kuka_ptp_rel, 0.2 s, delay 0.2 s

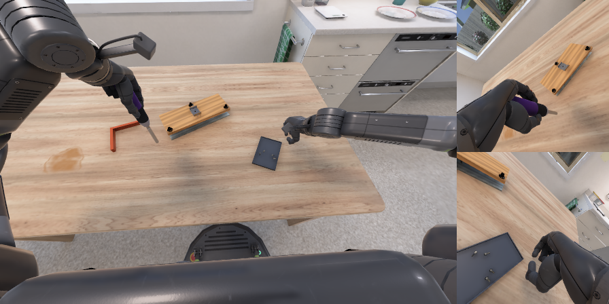R joints 101 63 -119 118 43 -50 72, 477 -270 58, 0 0 -100, 100 6 0, 2, tips 17 35 106, 18 59 107, 6 43 74, -10 40 66, -22 39 60. L joints 84 48 -52 124 64 -115 69, 435 217 277, -8 5 -100, -98 -19 7, 23, tips 15 -28 124, 22 -66 125, 7 -66 124, -10 -43 56, -22 -42 51. Torso joints 245. Base. Head -3 53. Camera 107 -5 559, 53 -4 -85, -6 -100 0

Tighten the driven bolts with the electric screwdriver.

R: GRIP(1.2)
L: GRIP(8.4)
